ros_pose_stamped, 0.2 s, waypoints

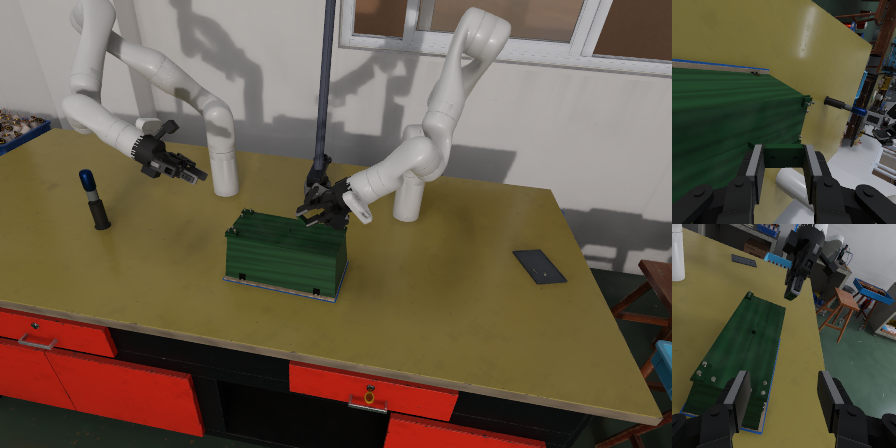R 465 -222 293, 8 92 -38, 94 6 35, 54. L 490 79 241, -4 -79 -61, 16 -61 78, 31. Camera 1310 262 809, -81 -11 -58, -17 98 5
right_pose: {position: {x: 0.4647, y: -0.2217, z: 0.2933}, orientation: {x: -0.494, y: -0.667, z: -0.475, w: 0.292}}
right_gripper: {position: 0.0539}
left_pose: {position: {x: 0.4897, y: 0.0790, z: 0.2407}, orientation: {x: 0.895, y: 0.064, z: -0.052, w: 0.439}}
left_gripper: {position: 0.0307}

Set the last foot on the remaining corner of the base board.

right_pose: {position: {x: 0.4551, y: -0.2636, z: 0.2931}, orientation: {x: -0.417, y: -0.770, z: -0.449, w: 0.178}}
left_pose: {position: {x: 0.4912, y: 0.0997, z: 0.2283}, orientation: {x: 0.949, y: 0.035, z: -0.028, w: 0.311}}
left_gripper: {position: 0.0000}
